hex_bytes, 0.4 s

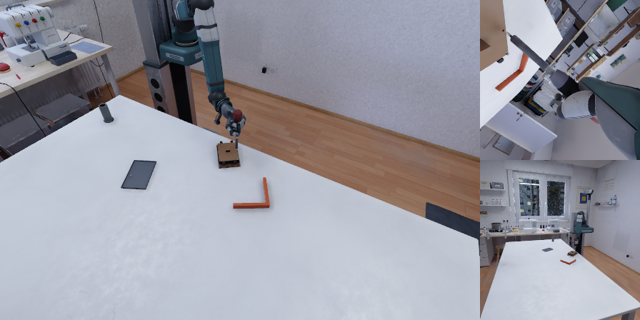R -22 607 746, -22 0 -97, 97 -6 -22, 0, tips 35 65 102, 21 40 65, 5 40 63. Base. Camera 780, 1 71 70, 100 -2 0

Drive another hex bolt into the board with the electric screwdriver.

82C80681B800800800FFF800800800800800800800800800800800800
